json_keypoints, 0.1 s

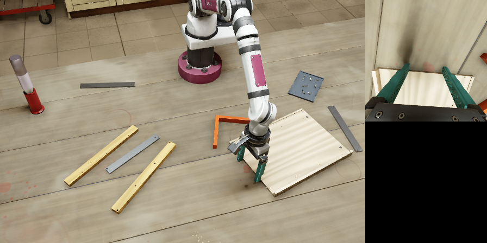R 496 4 772, 1 -1 -100, -97 -25 -1, 76. Camera 1045 -352 1668, -65 18 -74, 26 97 0
{"arm": {"points": [495.4, 4.6, 892.3, 542.9, 15.8, 772.6, 449.6, -7.9, 772.1]}}

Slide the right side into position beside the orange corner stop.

{"arm": {"points": [496.2, 4.1, 893.8, 543.5, 16.0, 774.1, 450.2, -7.5, 773.6]}}
